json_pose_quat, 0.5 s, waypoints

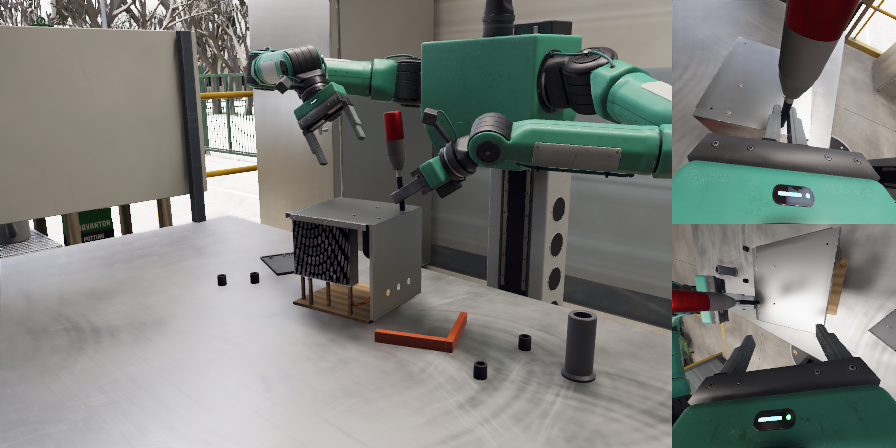R 509 -63 297, 1 58 -81, 37 -76 -54, 90. L 507 103 217, 17 -83 -54, -97 -25 8, 10. Camera 1343 864 438, -64 -73 -24, -75 67 -3
{"right": {"position": [0.509, -0.063, 0.297], "rotation": [0.300, -0.935, -0.177, -0.063], "gripper": 0.090}, "left": {"position": [0.507, 0.103, 0.217], "rotation": [0.321, 0.704, -0.523, 0.358], "gripper": 0.010}}

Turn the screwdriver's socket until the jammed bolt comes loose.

{"left": {"position": [0.508, 0.101, 0.216], "rotation": [0.323, 0.702, -0.522, 0.361], "gripper": 0.000}}
